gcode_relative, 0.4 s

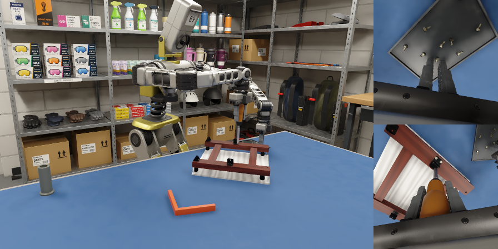R 458 11 189, 0 0 -100, 26 97 0, 35. L 495 211 15, -1 0 -100, -19 98 0, 10. Base. Camera 1036 -1170 507, -58 77 -26, 80 61 1

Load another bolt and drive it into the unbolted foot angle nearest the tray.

T1 G91 G1 X-0.8 Y0.0 Z-4.1 A0.0 B0.0 C0.0 S0.3
T2 G91 G1 X-0.1 Y0.1 Z-0.6 A-0.1 B-0.6 C0.1 S0.0
